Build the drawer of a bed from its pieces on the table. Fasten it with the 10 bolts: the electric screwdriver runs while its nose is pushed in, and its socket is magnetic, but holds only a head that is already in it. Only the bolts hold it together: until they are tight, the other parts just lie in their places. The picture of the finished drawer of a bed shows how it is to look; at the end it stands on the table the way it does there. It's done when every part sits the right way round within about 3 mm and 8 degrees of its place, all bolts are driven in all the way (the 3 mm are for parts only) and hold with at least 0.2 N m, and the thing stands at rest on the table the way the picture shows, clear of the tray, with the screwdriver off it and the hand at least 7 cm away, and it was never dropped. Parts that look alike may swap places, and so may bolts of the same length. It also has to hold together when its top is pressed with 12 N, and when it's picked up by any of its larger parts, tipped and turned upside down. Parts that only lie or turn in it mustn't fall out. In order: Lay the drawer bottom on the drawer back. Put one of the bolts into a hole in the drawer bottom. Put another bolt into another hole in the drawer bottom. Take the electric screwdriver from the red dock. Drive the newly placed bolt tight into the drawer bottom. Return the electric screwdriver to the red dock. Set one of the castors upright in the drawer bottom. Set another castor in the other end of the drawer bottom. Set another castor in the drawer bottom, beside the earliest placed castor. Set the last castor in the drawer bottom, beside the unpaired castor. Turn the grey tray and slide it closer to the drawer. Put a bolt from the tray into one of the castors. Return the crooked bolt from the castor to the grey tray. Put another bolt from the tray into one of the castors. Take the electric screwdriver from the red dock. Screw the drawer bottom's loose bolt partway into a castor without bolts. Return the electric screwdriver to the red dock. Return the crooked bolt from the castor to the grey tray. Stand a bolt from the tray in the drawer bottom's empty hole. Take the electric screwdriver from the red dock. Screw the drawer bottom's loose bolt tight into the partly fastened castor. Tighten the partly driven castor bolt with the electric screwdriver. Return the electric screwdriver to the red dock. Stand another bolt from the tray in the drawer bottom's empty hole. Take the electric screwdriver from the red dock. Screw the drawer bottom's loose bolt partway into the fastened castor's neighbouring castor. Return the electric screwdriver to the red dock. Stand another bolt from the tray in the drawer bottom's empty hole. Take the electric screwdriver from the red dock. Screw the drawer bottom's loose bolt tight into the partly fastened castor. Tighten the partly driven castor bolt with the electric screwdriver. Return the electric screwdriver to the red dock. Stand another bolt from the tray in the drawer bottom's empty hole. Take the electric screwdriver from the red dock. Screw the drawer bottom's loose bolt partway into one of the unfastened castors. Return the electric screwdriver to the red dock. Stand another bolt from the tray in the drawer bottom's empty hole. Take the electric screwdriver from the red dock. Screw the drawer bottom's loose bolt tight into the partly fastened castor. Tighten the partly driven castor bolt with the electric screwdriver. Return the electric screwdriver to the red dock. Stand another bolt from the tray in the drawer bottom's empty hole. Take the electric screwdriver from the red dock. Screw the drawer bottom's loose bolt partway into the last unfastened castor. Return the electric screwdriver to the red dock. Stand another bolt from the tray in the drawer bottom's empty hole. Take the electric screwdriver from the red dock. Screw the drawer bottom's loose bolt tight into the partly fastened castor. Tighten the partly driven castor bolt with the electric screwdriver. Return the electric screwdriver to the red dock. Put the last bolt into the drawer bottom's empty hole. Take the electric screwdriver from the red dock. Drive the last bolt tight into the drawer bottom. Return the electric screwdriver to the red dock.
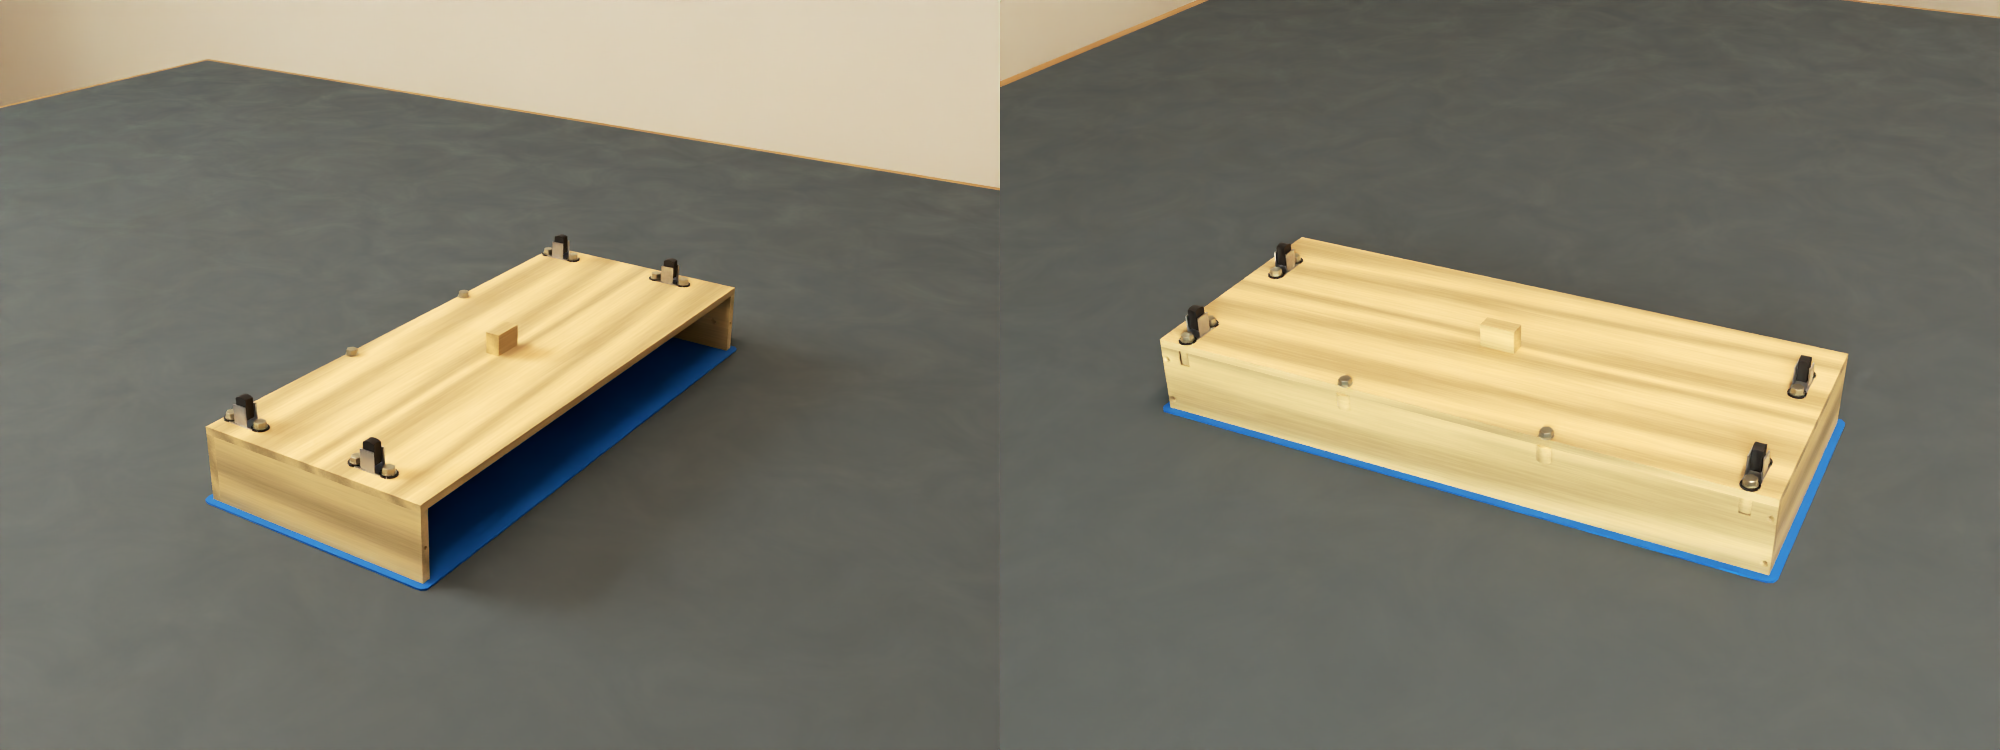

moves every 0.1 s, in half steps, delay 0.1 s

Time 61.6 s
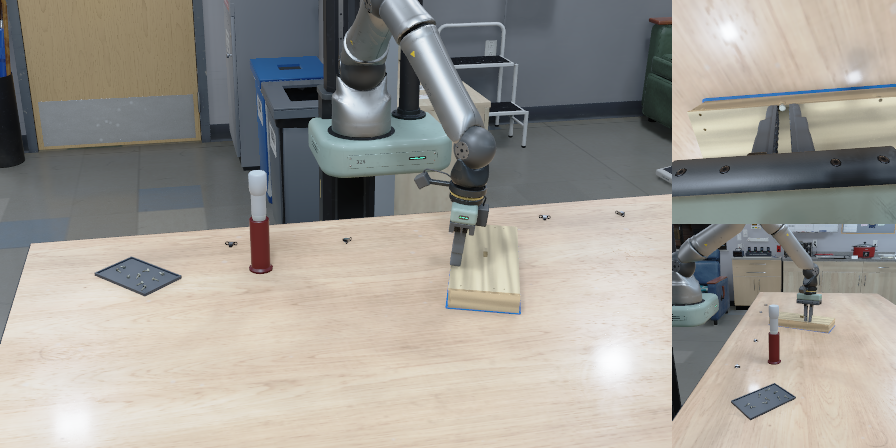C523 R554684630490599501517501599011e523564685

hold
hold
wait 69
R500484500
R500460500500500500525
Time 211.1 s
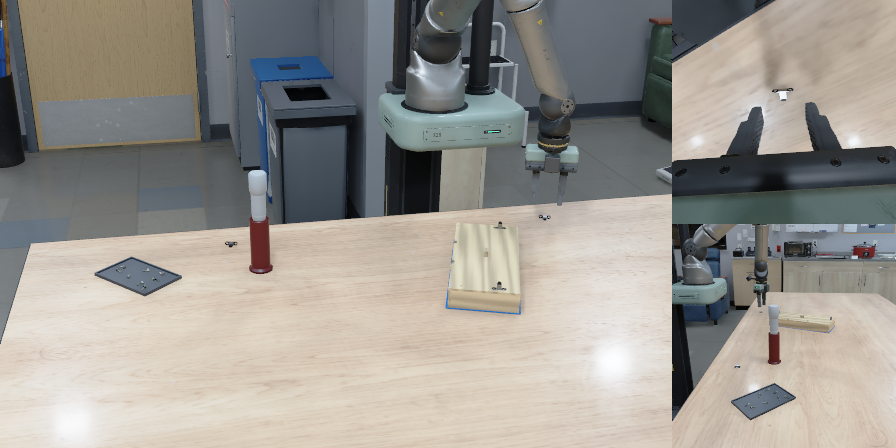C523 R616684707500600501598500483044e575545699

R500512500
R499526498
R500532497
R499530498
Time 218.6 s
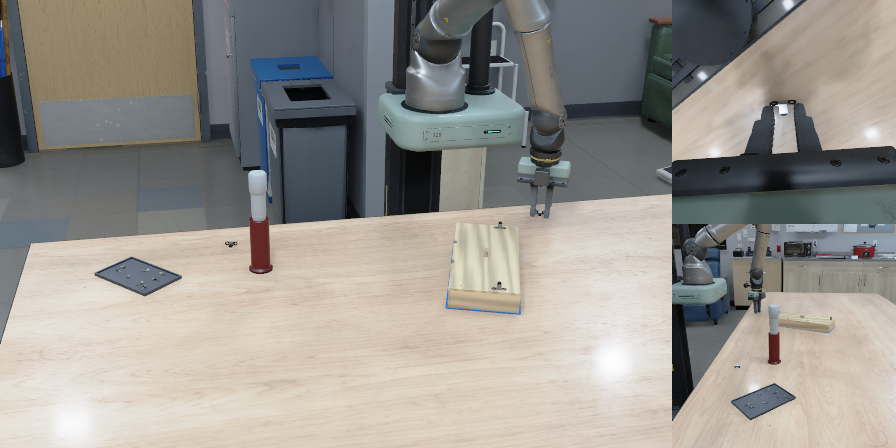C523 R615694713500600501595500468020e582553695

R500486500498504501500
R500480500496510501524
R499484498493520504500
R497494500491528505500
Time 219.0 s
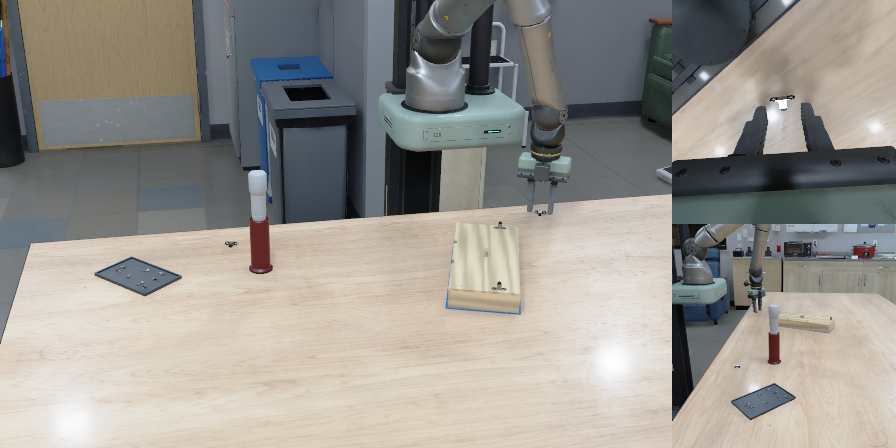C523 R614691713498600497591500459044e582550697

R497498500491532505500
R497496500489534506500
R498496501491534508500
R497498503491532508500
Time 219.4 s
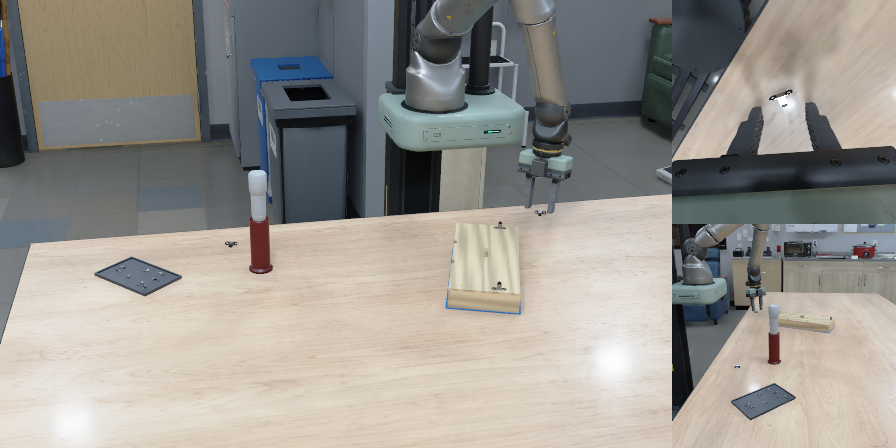C523 R614690713492599491578500438044e585550698

R496498501489534509500
R497498500490534510500e517508502
R498498501493534511500
R498496501493534511500
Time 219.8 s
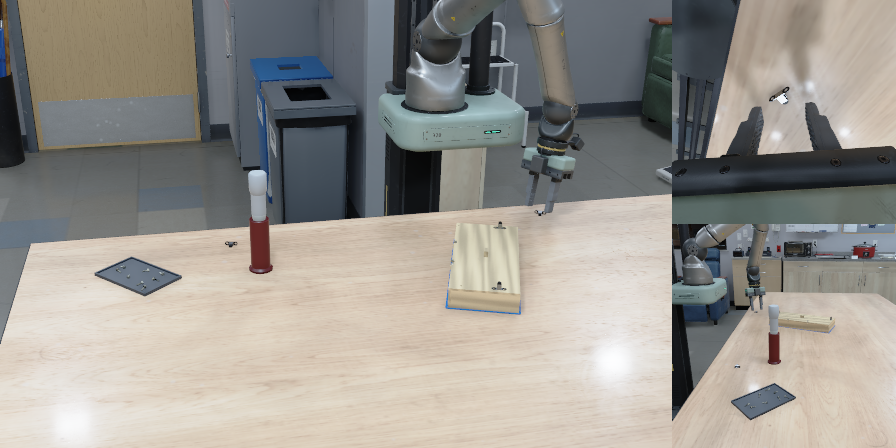C523 R613690713482598488559500419044e589551699

R500496503493532511500
R500498503495532509500
R500498500496534511500
R498496501496534514500
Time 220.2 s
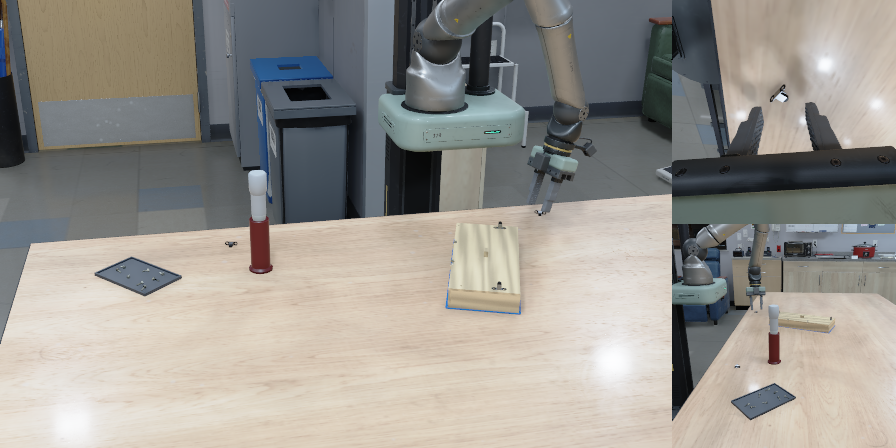C523 R613689714472595489537500407044e593553699

R498498501497534513500
R498498501496534511500
R498498501497534513500
R500496503500532513500e501518489
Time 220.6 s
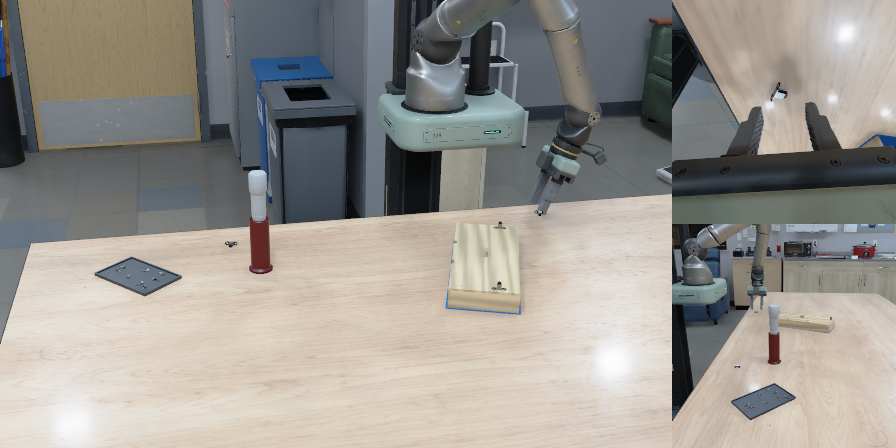C523 R612688714461592496511500401044e595555699

R501498502500532513500
R501498502500534513500
R501498502502534512500
R498498501502534512500
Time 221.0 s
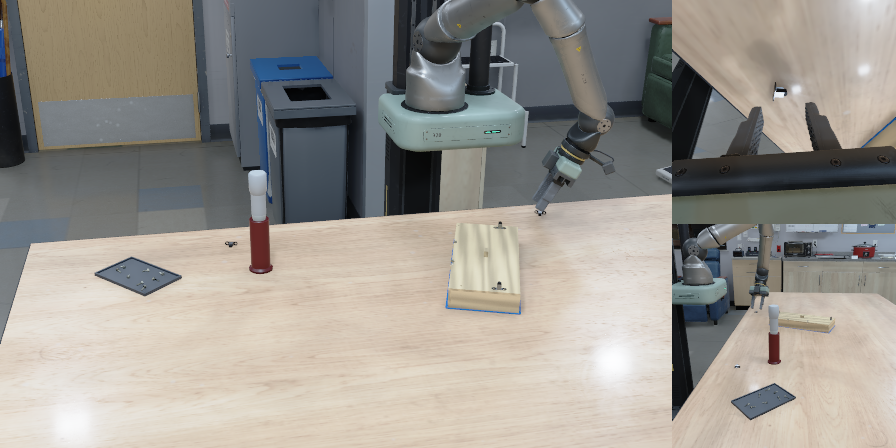C523 R613688715453588508485501401044e595559696

R498496501502534512500
R500496500505534512500
R502498499505534512500e485522481
R502498499505532512500
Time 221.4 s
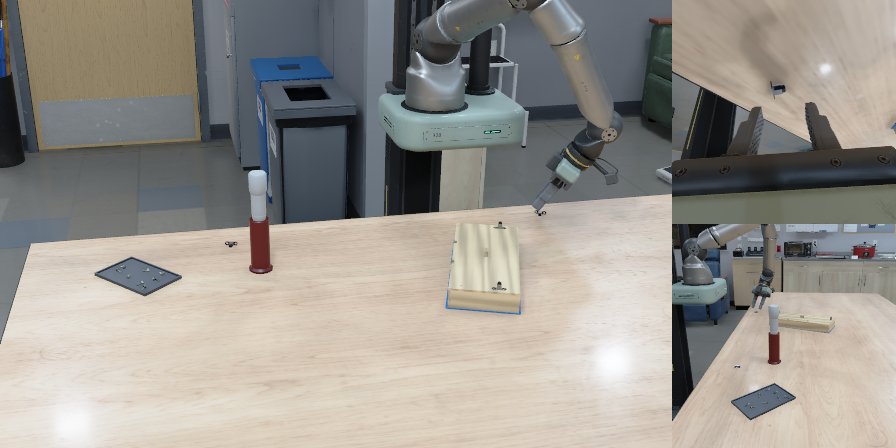C523 R613687715449583523460500408044e593563693

R501496502506532511500
R501498502506530508500
R502500499504518505500
hold
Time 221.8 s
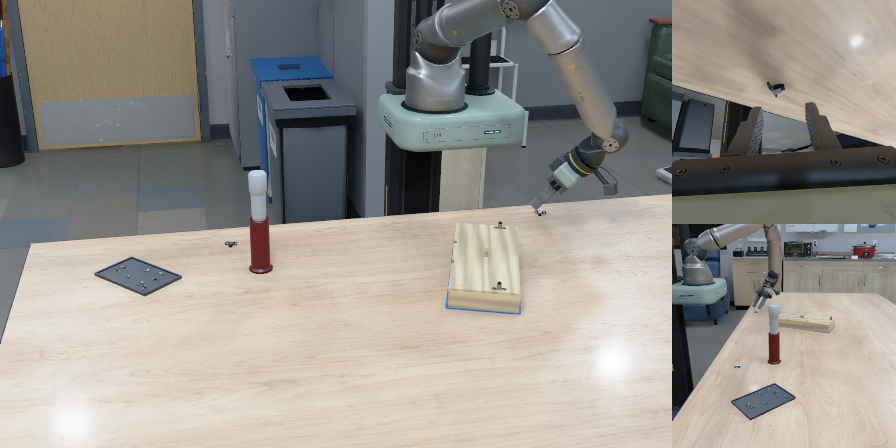C523 R613686715450579536442501418044e591566690

hold
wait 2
R500500500501506502500
R502498499505520506500
R502496499508532509500
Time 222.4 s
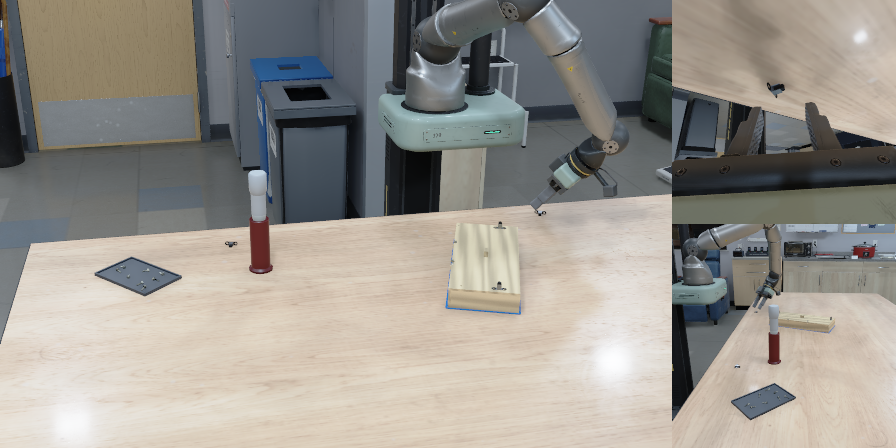C523 R613686715450578539439501421044e590568689

R502496499508534509500
R501498502509534508500
R501498502511534507500
R502498499511534507500e463522481
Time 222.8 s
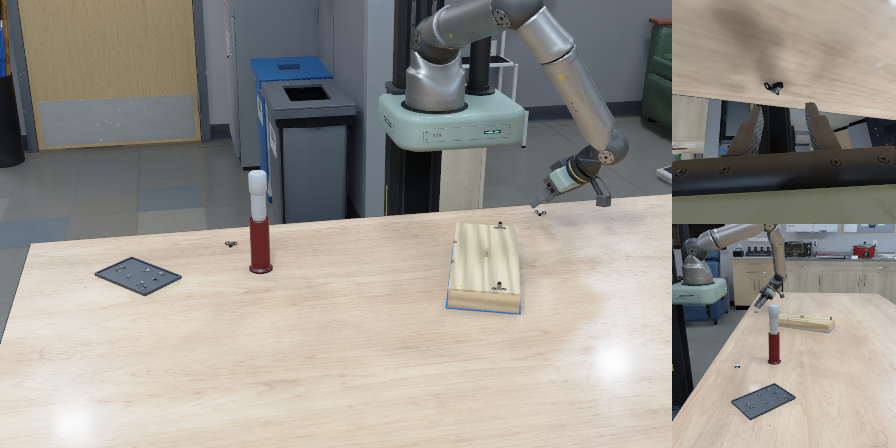C523 R613686715458571556421501439044e584571686

R502498499511534507500
R503498500512534505500
R502496499511534504500
R502496499511534504500
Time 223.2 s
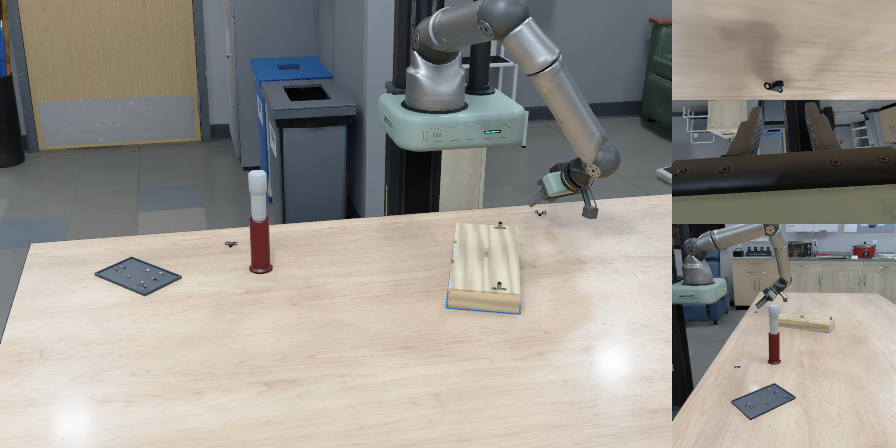C523 R614685715471564571408501462044e576575683

R502498499511534504500
R500498497513534503500
R500496497513534500500
R500498497513534500500
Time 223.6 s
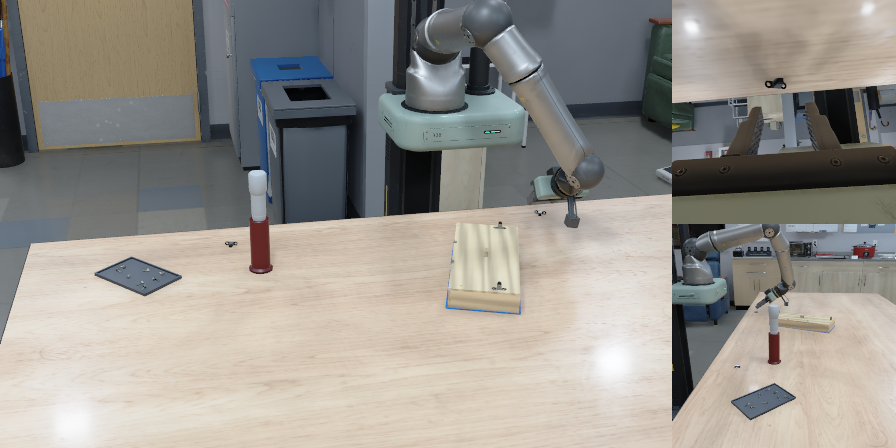C523 R614684715490557582401500487044e567579680

R503498497513534500500e447520492
R503498497513534500500
R500496497512532498500
R499498498509530498500
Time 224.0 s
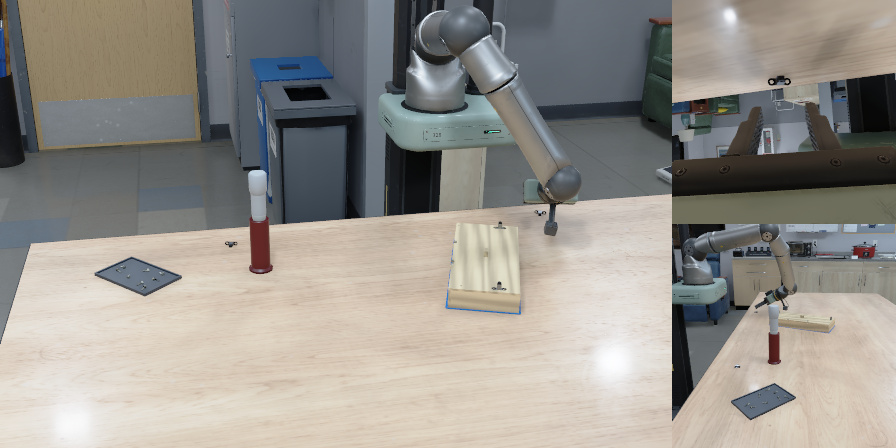C523 R615684714512548587401501513044e556582679

R499498498509526498500
R499500498509520498500
R499504498506514498500
hold
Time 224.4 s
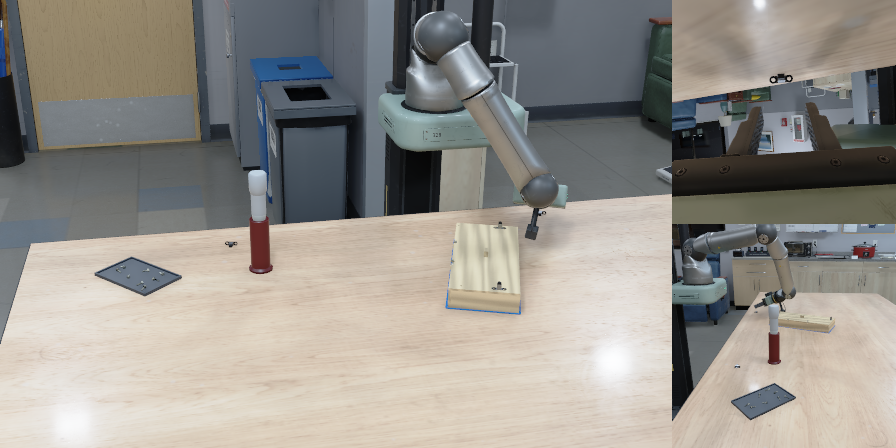C523 R615683714528543586405501530044e548585679

R500502500500502500500
hold
hold
hold
hold
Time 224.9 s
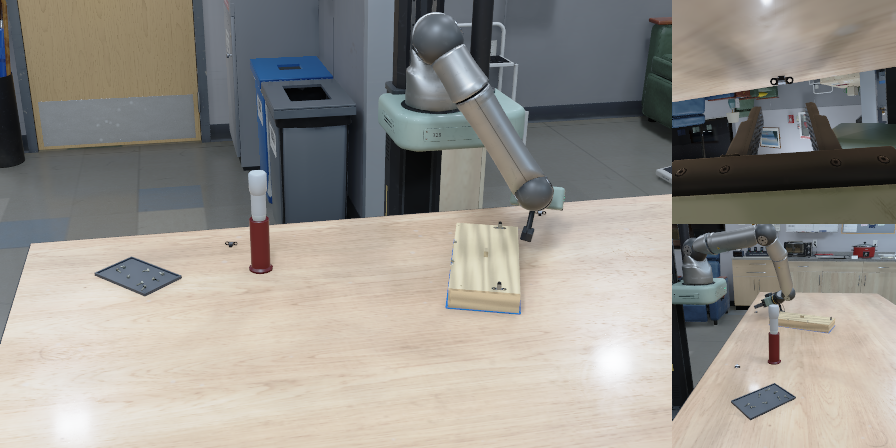C523 R615684714530542586405501532044e547585679

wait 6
R501502502500500500476
R502510506
R503520510500502500500
R505524512
R503524510500502500500e497524497
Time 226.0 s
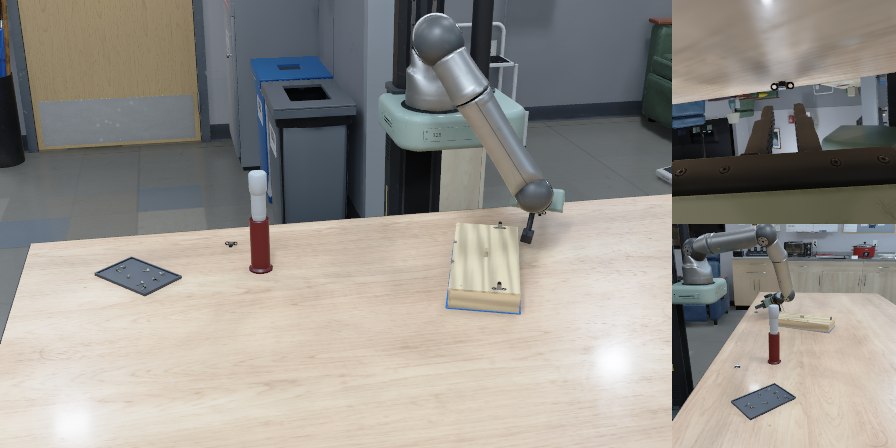C523 R615687715530542585406501533020e548588678

R502520506
R498516501
R499512498
hold
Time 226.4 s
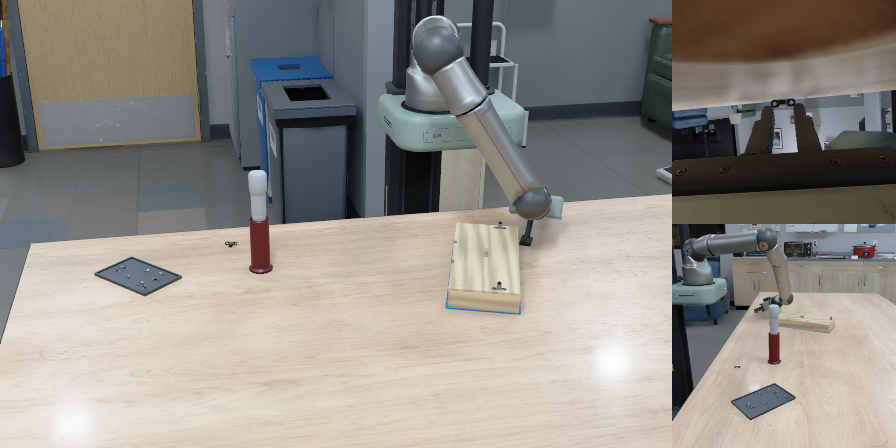C523 R615691716531542585406501534020e548592678

R500504500
R500502500500500500480
hold
hold
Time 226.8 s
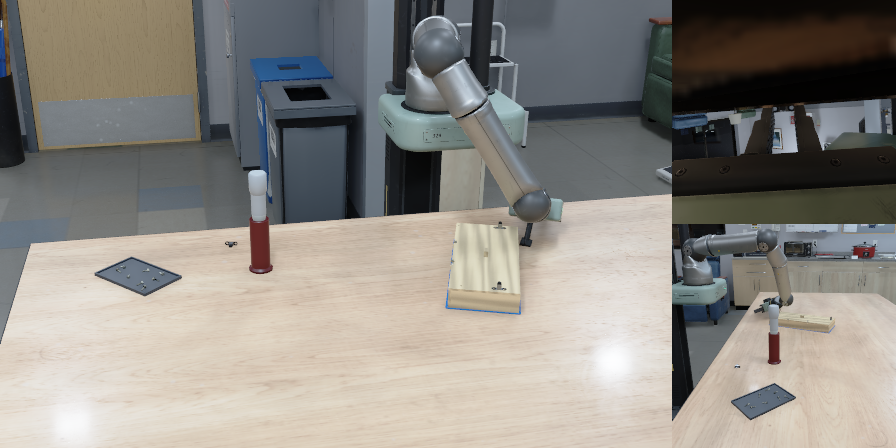C523 R615692716531542585406501534008e548592678

hold
hold
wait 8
R500494500
R500476497
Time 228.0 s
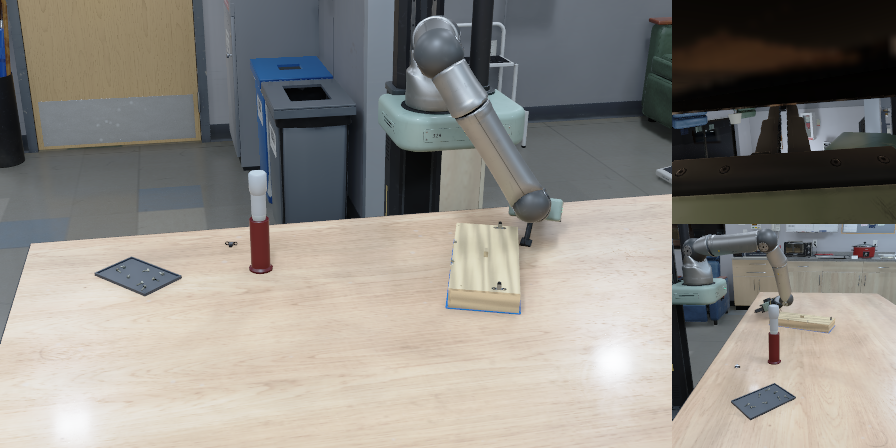C523 R615691716531542585406501534006e548592678

R495456488497500503500
R484442471490498503500
R473440455484498506500
R463450440476498509500
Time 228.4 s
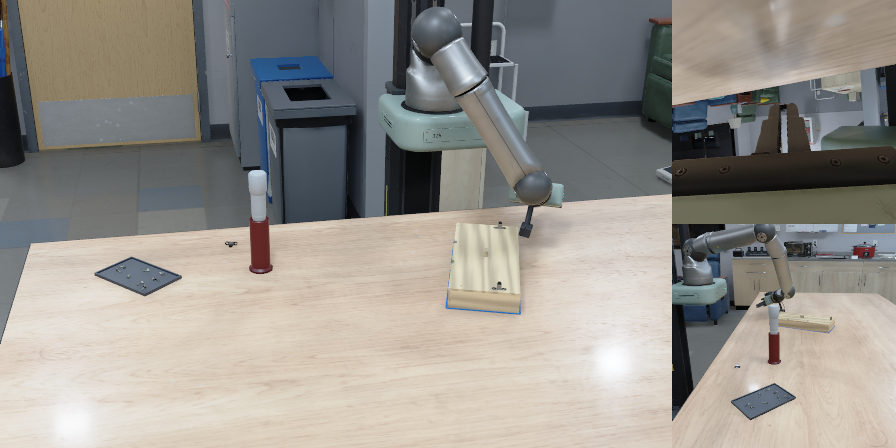C523 R612680710529549582406501533006e546577681

R458464431470496511500e493422529
R456478428468496511500
R455488426468496511500
R455492426466496512500
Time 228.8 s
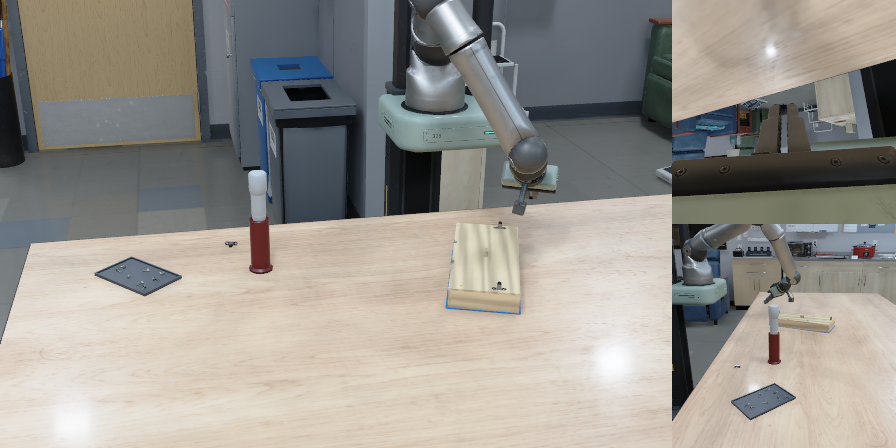C523 R602674694522570568405501531006e545562687

R456494425466496512500
R452498423466496510500
R449498420466496510500
R451496421465496511500
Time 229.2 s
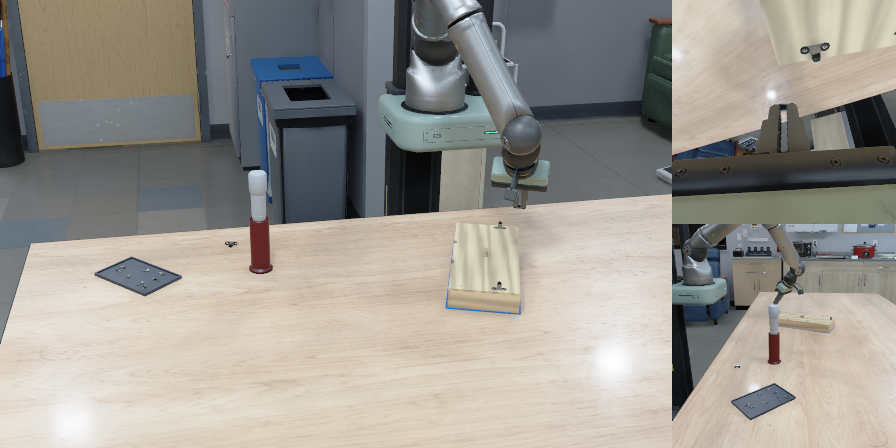C523 R593674679516584551404501528006e546555691

R455496423465496511500e503470516
R453496424465496511500
R452498423466496510500
R455498423466496510500
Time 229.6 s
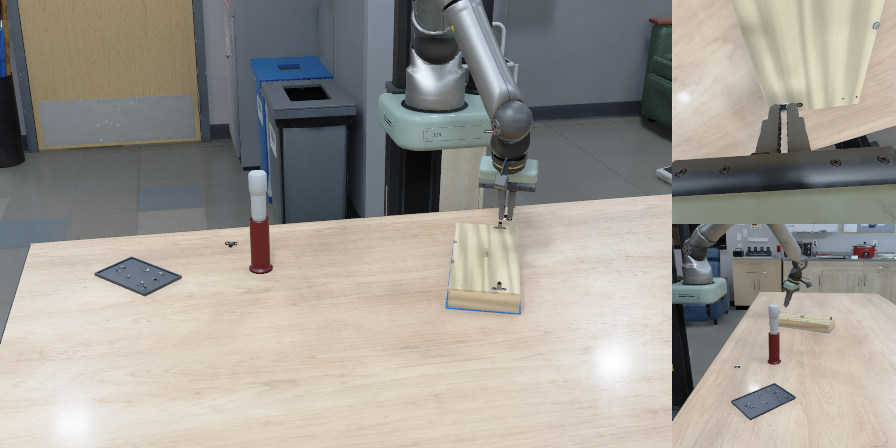C523 R582673660507597525403500525006e547547695

R455500423466496510500
R456500425465496511500
R456500425464496509500
R456500422465496508500
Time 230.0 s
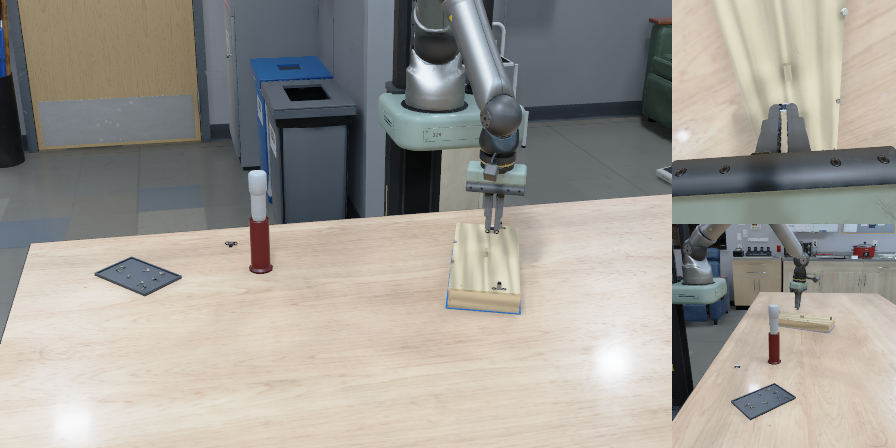C523 R572673642500600499402500522006e549545697

R455500420465496508500
R454502422465498508500
R453502424465498508500
R455504423467496507500
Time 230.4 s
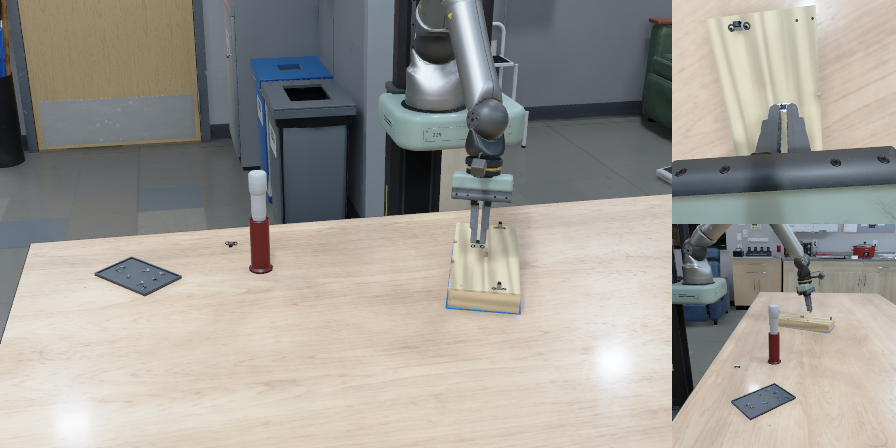C523 R563673627495597476402500520006e552545697

R456504425471496506500
R459508435480498504500
R468512449487500503500
R478520467
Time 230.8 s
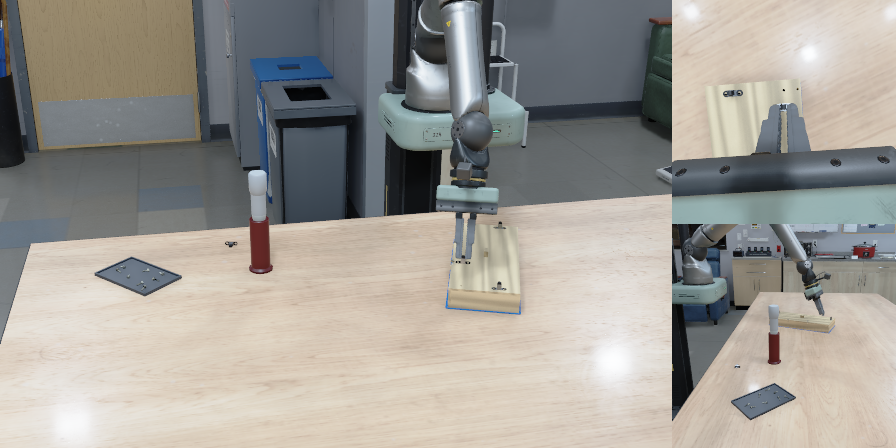C523 R553674610492590458402500517006e555551692

R490520482
R495512494
R499502498
R500500500
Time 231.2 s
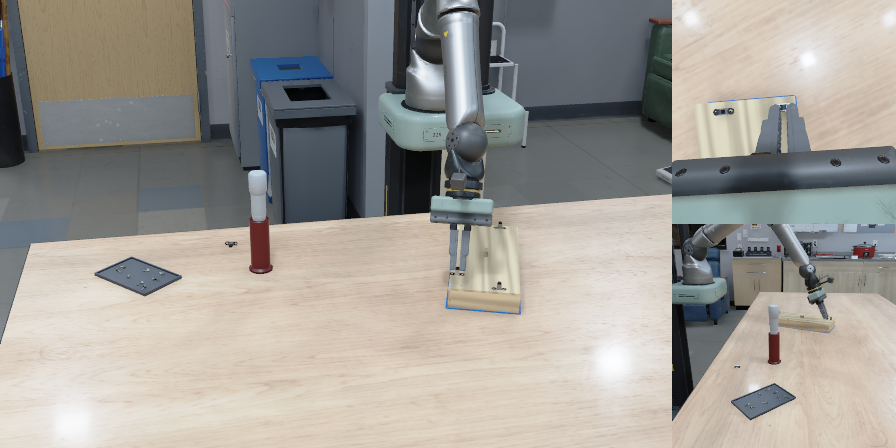C523 R552677608492590457402500518006e554554691

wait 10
R500508500
R498522501
R498526501
R500520500
